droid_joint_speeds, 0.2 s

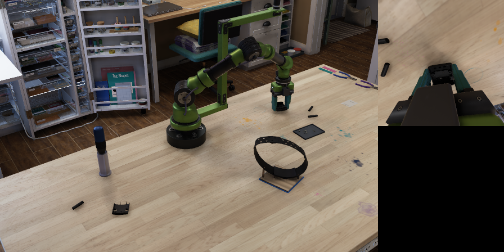R joints -54 51 42 87 -57 67 108, 70 485 787, -1 1 -100, -34 -94 0, 54. Camera 1307 -844 1757, -72 47 -52, 56 83 -3

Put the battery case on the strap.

[0.01, -0.07, 0.02, -0.01, 0.03, 0.07, -0.06, 0.49]
